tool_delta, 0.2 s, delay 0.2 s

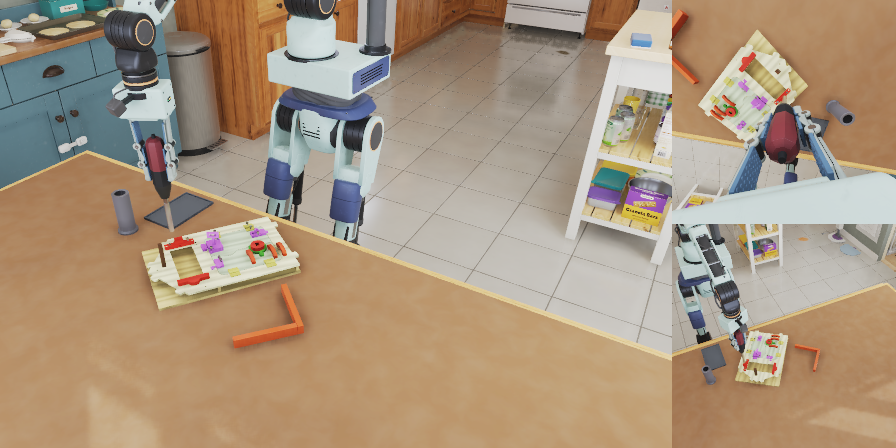R -360 555 1068, 2 100 1, -100 2 9, 34. Base. Camera 773, 0 54 84, 100 0 0

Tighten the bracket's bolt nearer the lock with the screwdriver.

R486477513500500503466 B500500500
